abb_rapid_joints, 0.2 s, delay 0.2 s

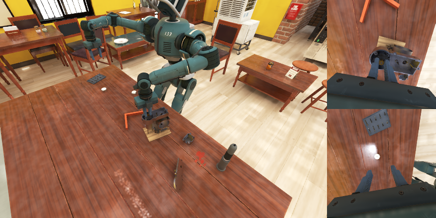R joints 106 62 -98 96 -82 95 116, 469 -341 277, 0 0 -100, -99 -14 0, 52. L joints 111 50 -124 92 -77 73 -69, 494 305 186, 0 1 -100, -97 25 1, 16. Torso joints 399. Base. Camera 806 777 766, -48 -53 -70, -74 67 1
T_ROB_R: MoveAbsJ [105.7,61.5,-97.9,95.7,-81.9,95.2,116.1], vmax, fine, tool0;
T_ROB_R: g_MoveTo 52.3;
T_ROB_L: MoveAbsJ [111.4,50.0,-124.3,92.2,-76.8,72.8,-68.6], vmax, fine, tool0;
T_ROB_L: g_MoveTo 16.0;
Set_torso [398.7];
Set_base [0.0,0.0,0.0];

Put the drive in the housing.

T_ROB_R: MoveAbsJ [105.7,61.6,-97.9,95.8,-81.9,95.2,116.1], vmax, fine, tool0;
T_ROB_L: MoveAbsJ [110.2,49.9,-124.4,91.9,-77.3,71.8,-68.6], vmax, fine, tool0;
T_ROB_L: g_MoveTo 0.0;
